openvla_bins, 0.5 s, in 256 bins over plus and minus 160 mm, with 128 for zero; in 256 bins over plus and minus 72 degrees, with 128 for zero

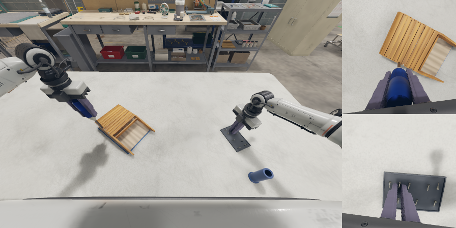R 364 100 673, -5 63 78, 31 75 -59, 9. L -376 -1 524, 0 61 79, 100 1 -1, 37. Base. Head 0 52. Camera 608, 0 -62 -79

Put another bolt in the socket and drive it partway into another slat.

128 128 128 128 128 128 6 128 128 128 128 128 128 0 128 128 128 128 128
